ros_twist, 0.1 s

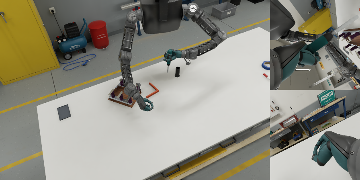R 705 -186 155, 9 85 -52, 99 -14 -5, 0, tips 18 39 106, 19 50 107, 7 44 70, -10 40 62. L 421 -53 364, 48 -87 0, 87 48 0, 0, tips 36 -63 103, 20 -36 69, 6 -35 69, -9 -33 62. Base. Camera 1664 -324 1340, -70 1 -71, 10 99 -8

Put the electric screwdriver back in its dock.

right_twist: {linear: {x: 0.000, y: 0.000, z: 0.000}, angular: {x: 0.00, y: 0.00, z: 0.00}}
right_gripper: {position: 0.000}
right_thumb: {thumb_x: 0.000, thumb_y: 0.000, thumb_z: 0.000}
right_index: {index_x: 0.000, index_y: 0.000, index_z: 0.000}
right_middle: {middle_x: 0.000, middle_y: 0.000, middle_z: 0.000}
right_ring: {ring_x: 0.000, ring_y: 0.000, ring_z: 0.000}
left_twist: {linear: {x: -0.166, y: 0.112, z: -0.055}, angular: {x: -0.04, y: -0.04, z: -0.55}}
left_gripper: {position: 0.000}
left_thumb: {thumb_x: 0.000, thumb_y: 0.000, thumb_z: 0.000}
left_index: {index_x: 0.000, index_y: 0.000, index_z: 0.000}
left_middle: {middle_x: 0.000, middle_y: 0.000, middle_z: 0.000}
left_ring: {ring_x: 0.000, ring_y: 0.000, ring_z: 0.000}
cmd_vel: {linear: {x: 0.000, y: 0.000}, angular: {z: 0.00}}
